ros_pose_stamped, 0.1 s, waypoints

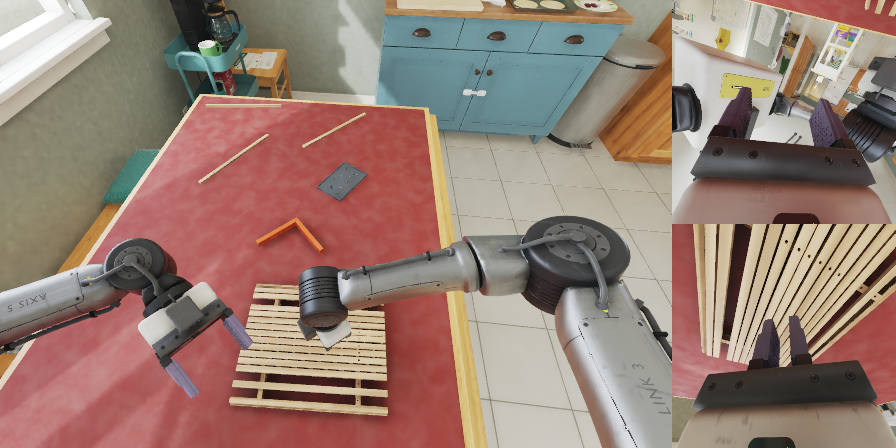R 405 19 89, 1 -1 -100, -84 -54 0, 16. L 312 161 251, -66 -67 -34, 75 -63 -21, 72. Base. Head 0 54. Camera 233 0 686, 59 0 -81, 0 -100 0
right_pose: {position: {x: 0.4047, y: 0.0187, z: 0.0892}, orientation: {x: 0.877, y: -0.481, z: 0.006, w: 0.003}}
right_gripper: {position: 0.0156}
left_pose: {position: {x: 0.3125, y: 0.1606, z: 0.2514}, orientation: {x: 0.714, y: 0.398, z: -0.552, w: 0.162}}
left_gripper: {position: 0.0724}
base: {forward: 0.0000, left: 0.0000, turn_left: 0.000}
head: {pan: 0.000, tilt: 0.943}

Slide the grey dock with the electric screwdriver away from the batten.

right_pose: {position: {x: 0.4048, y: 0.0189, z: 0.0889}, orientation: {x: 0.879, y: -0.476, z: 0.006, w: 0.003}}
left_pose: {position: {x: 0.2891, y: 0.1709, z: 0.2291}, orientation: {x: 0.728, y: 0.369, z: -0.557, w: 0.152}}
base: {forward: -0.0009, left: -0.0001, turn_left: 0.000}
